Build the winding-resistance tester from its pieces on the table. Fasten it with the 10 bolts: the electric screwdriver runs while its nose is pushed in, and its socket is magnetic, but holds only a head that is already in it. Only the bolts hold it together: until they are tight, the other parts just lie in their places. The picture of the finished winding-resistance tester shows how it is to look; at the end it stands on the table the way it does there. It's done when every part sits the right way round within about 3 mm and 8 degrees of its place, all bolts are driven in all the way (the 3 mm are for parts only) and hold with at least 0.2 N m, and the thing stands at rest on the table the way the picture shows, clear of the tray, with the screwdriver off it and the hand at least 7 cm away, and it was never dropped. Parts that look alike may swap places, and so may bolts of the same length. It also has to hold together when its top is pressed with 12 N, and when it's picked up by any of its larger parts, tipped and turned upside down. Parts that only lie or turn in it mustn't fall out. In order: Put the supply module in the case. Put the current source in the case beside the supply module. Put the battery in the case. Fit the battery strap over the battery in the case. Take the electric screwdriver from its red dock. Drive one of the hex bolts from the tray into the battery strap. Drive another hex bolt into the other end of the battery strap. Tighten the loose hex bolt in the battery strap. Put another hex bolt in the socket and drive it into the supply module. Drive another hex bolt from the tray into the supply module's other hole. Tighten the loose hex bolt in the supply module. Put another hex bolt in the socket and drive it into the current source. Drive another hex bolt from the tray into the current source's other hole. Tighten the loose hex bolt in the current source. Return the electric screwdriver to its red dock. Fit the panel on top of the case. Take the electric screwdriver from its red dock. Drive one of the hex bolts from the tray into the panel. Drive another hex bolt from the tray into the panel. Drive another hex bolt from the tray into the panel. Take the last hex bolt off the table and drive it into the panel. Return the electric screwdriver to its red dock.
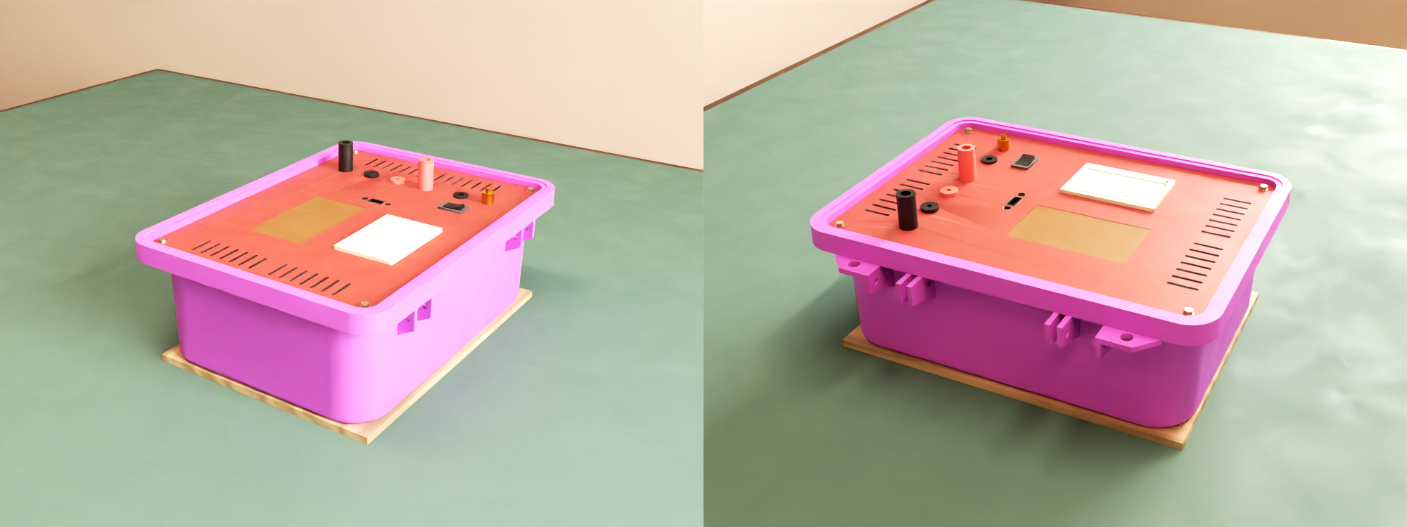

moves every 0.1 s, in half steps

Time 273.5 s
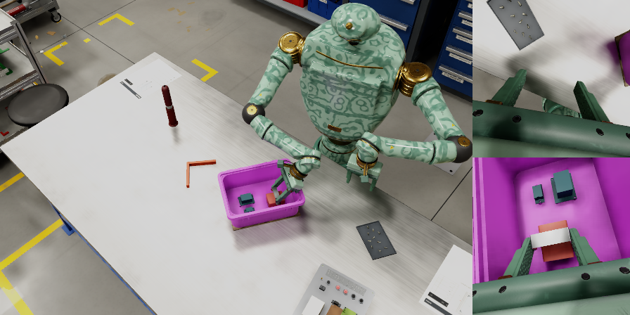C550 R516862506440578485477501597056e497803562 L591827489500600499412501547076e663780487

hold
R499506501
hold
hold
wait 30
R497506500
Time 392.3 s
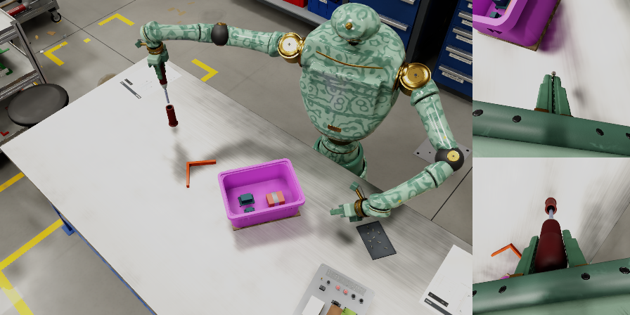C550 R398804629499600500522500598035e465767647 L568862483436568535575546547002e665801494

L463494533555452491500
L464492532554456492500
L470492529550462494500
L477494522541470494500
L484496515530480496500
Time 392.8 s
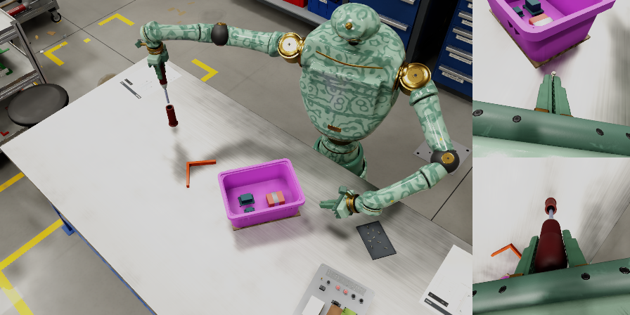C550 R398804629499600500522500598035e465767647 L559860491427556539551508586002e662803495

L490498510517488497500
hold
hold
hold
hold
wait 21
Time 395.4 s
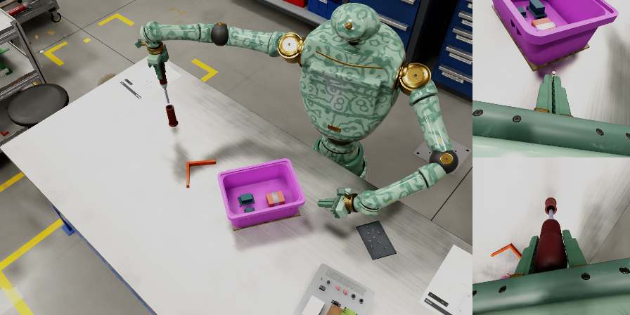C550 R398804629499600500522500598035e465767647 L558860492425554539547501588002e662804495

hold
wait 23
R503496492
R506496480
R513496462500502500500
R519494445 L500498500501500501500
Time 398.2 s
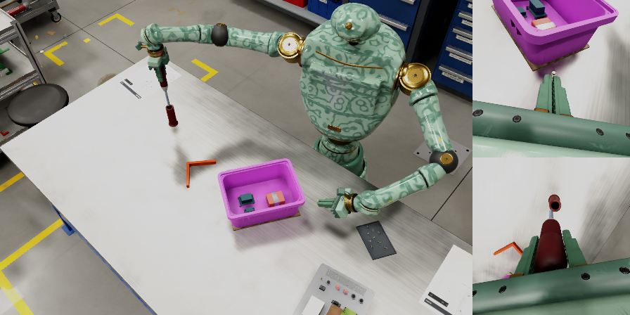C550 R399804623499600500523500597035e465768647 L558860492425554539547501588002e662804495

R527490430499504499500
R534488420499510499500
R541488416499514499500
R545488417497518497500
R551486417497522497500
